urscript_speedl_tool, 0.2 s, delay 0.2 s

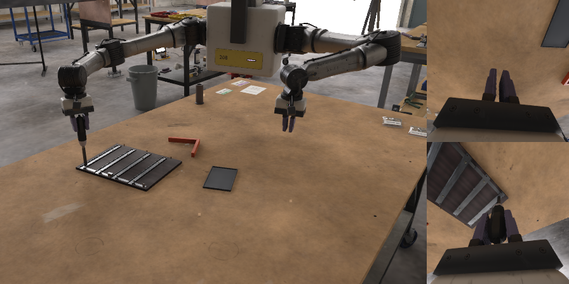R -447 537 1237, 6 99 -10, -87 0 -50, 27. L 263 516 1214, 0 100 0, -94 0 35, 10. Base. Camera 705, 1 43 90, 100 -2 0

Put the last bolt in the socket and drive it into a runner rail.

speedl(in_tool([0.000, 0.000, 0.000, 0.00, 0.00, 0.00]), a=5) # right
rq_move(255) # right
speedl(in_tool([0.000, 0.000, 0.000, 0.00, 0.00, 0.00]), a=5) # left
rq_move(228) # left
set_base([0.000, 0.000, 0.00])
